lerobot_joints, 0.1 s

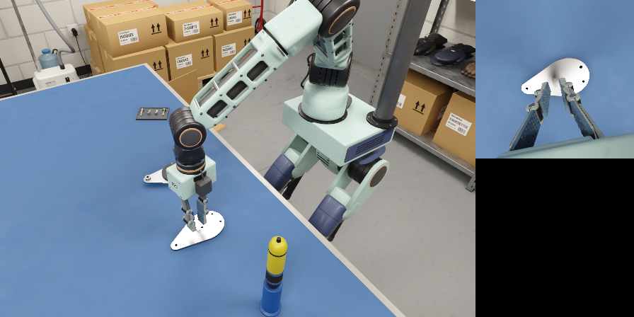R joints -40 44 -40 101 35 49 64, 525 98 50, 0 0 -100, -98 -18 0, 22. Torso joints 281. Camera 769 655 752, -42 -64 -64, -84 54 1
{"j1.pos": -40.3, "j2.pos": 43.6, "j3.pos": -39.6, "j4.pos": 100.6, "j5.pos": 35.3, "j6.pos": 49.1, "j7.pos": 64.3, "grip.pos": 16, "t1.pos": 280.8}

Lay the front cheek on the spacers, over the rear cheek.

{"j1.pos": -39.9, "j2.pos": 44.1, "j3.pos": -39.1, "j4.pos": 100.7, "j5.pos": 35.7, "j6.pos": 48.5, "j7.pos": 64.0, "grip.pos": 16, "t1.pos": 280.8}
